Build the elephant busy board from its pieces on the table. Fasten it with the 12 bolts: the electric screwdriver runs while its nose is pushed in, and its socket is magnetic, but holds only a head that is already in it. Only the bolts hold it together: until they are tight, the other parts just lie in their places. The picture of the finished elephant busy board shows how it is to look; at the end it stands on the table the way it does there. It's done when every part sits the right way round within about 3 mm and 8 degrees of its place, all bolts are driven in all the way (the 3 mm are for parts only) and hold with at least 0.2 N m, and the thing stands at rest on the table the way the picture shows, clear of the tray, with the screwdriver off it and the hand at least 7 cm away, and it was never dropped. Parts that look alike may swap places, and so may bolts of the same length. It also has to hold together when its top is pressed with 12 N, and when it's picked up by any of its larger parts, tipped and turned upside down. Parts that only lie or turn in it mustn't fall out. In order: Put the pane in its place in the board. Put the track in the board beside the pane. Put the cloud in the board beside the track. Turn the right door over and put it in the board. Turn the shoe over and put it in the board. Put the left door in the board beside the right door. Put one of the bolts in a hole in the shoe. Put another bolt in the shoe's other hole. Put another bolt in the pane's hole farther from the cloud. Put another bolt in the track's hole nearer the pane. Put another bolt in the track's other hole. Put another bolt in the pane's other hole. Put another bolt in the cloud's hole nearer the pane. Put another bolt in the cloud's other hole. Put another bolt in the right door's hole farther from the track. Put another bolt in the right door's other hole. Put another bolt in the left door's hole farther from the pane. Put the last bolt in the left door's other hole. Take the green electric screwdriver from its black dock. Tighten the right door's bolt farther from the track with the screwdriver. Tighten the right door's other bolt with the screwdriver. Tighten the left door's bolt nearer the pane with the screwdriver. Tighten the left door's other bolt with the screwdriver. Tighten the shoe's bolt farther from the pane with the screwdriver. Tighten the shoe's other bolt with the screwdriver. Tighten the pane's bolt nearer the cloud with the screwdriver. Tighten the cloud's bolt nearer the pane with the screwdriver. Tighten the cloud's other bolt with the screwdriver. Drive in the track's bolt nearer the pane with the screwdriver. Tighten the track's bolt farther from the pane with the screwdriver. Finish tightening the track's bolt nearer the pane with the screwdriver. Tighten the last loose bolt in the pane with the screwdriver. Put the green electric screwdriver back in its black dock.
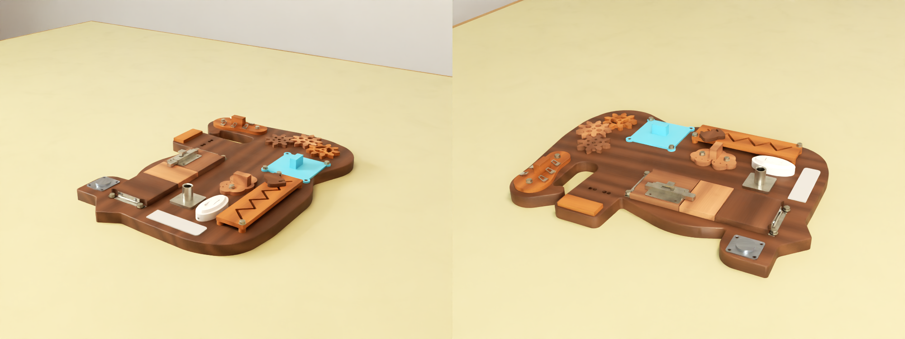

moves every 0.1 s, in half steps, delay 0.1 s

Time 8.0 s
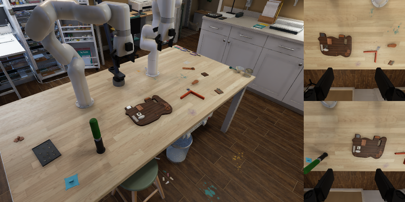C539 R461611469500600500574500567089e358567486 L517608520500600500574500567089e512567623

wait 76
R501502496500506500500
R505506484500526500500
R510512467500550500500
R516520454500570500500
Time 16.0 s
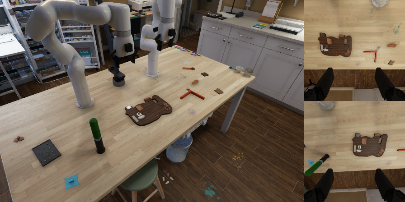C539 R462612466500600500585500553089e359566487 L517608520500600500574500567089e512567623

R518522442500582500494
R517524440500584500500
R516522438498586499477
R517528437500586500500
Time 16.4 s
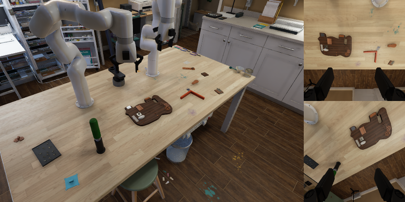C539 R465617454499600500600500495079e366565490 L517608520500600500574500567089e512567623

R514528437500584500463
R512528430498586499500
R509524428498586499466
R506526425498588499500
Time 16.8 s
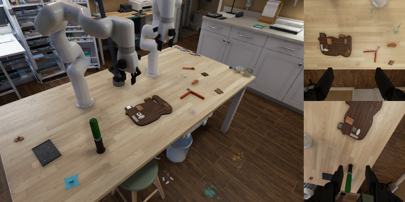C539 R468623440499600500580500439042e374564490 L517608520500600500574500567089e512567623

R502530423500588500480
R502528423500586497500
R499532420500586500500
R496530418498586499500
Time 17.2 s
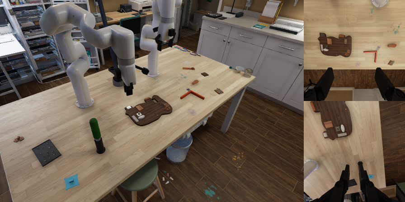C539 R468629424499600500528500404022e383564488 L517608520500600500574500567089e512567623

R493532418498586499500
R489532417498586499500
R484534414500586500500
R480532415500586500500
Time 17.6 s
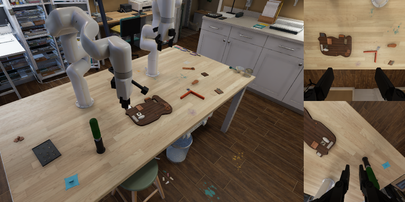C539 R466636404499600500460500408022e393566484 L517608520500600500574500567089e512567623

R476530415498586499500
R470530412498586499500e544518476
R463534415500584500500
R459538417500584500500
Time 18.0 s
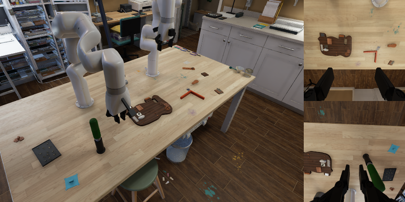C539 R459643387499600500414500448022e403570478 L517608520500600500574500567089e512567623

R453540414498588499500
R451542420498586499500
R447544422498586499500
R435548428498586499500
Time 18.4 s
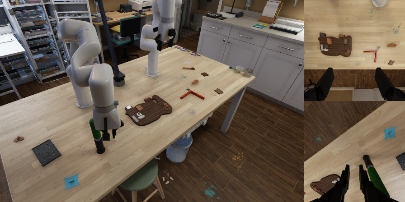C539 R448652370500600500400500508022e410576470 L517608520500600500574500567089e512567623

R428550433498584499500e524528466
R425554443500582500500
R422556451500580500500
R414558457498574499500
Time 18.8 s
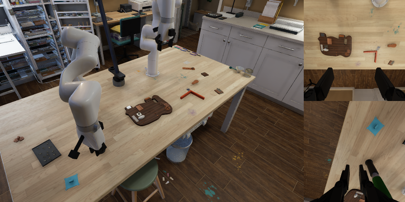C539 R434662360500600501418499557022e414582463 L517608520500600500574500567089e512567623

R414562467498564499500
R413568477500554500500
R416568484500546500500
R426564490498532499500
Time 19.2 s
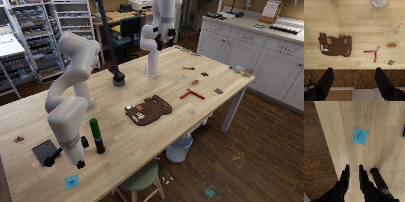C539 R415677354500600501450499587022e414586458 L517608520500600500574500567089e512567623

R445560495498518499500
R471556498499508502500
R489550501
R496528502
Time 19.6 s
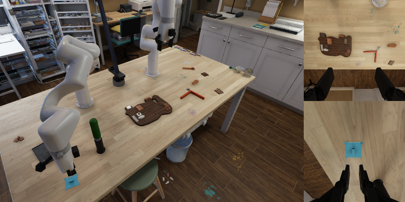C539 R409688354500600501455499589022e415589454 L517608520500600500574500567089e512567623

R497506500498500499500
hold
hold
hold
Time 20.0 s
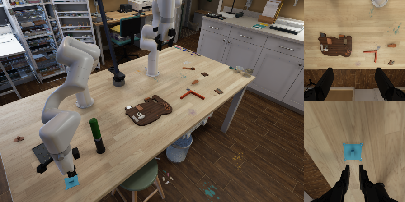C539 R409688354500600500455500589022e415589454 L517608520500600500574500567089e512567623

R501500498
hold
hold
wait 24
R500500500500496500500
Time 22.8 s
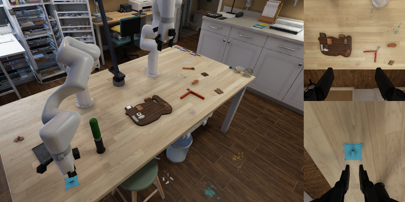C539 R409688354500600500455500589022e415589454 L517608520500600500574500567089e512567623

R498500499500478500500
R498502499500456500500e497498498
R497502498500434500500
R497504498499420502500
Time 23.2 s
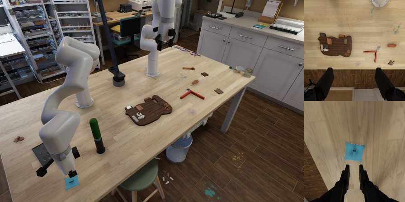C539 R409688354500600500427500568022e414589453 L517608520500600500574500567089e512567623

R494502495499414502500
R497504498500412500500
R497504498500414500500
R494502498499414502500
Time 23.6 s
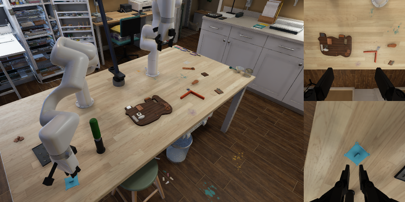C539 R408689353500600500402500520022e409587452 L517608520500600500574500567089e512567623

R496504499502412501500
R495504496500412500500
R492502494500412500500
R495504496500414500500e487498494
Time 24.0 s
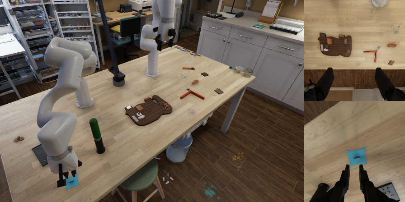C539 R407689352499600500409499459022e405586450 L517608520500600500574500567089e512567623

R495502496500412500500
R494502495499414502500
R491504495500414503500
R492506497502414501500
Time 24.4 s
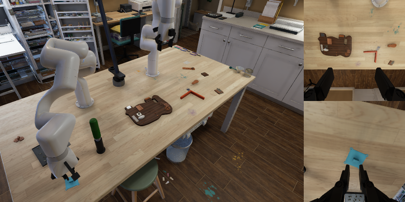C539 R406690351499600499450499413022e402585449 L517608520500600500574500567089e512567623

R491506495502412501500
R491506493500412500500
R492506494500416500500
R488508493502418501500
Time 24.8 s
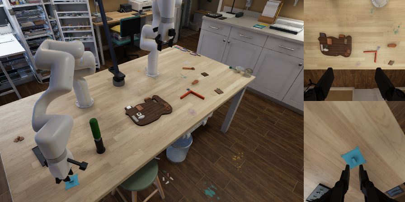C539 R404692350499600499510499401022e397585447 L517608520500600500574500567089e512567623

R486506492502434501500
R489506491502452501500
R492506497500476500500
hold
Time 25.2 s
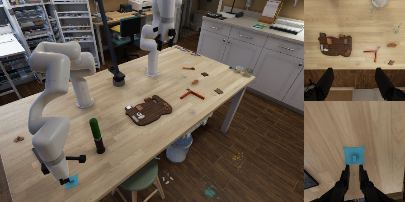C539 R402693349498600500545500411022e395586445 L517608520500600500574500567089e512567623

R498500499
hold
hold
hold
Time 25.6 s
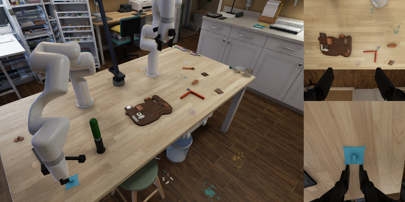C539 R402693349498600499545500411022e394586445 L517608520500600500574500567089e512567623

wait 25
R502500501
R509508505
R520520511501500498500
R521528512504500498500
R512528507
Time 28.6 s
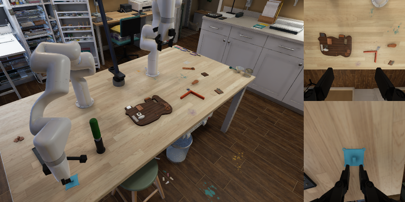C539 R405695350499600500545500411022e395587444 L517608520500600500574500567089e512567623

R504518501
R502516501
R500512503
R500510500e507504498
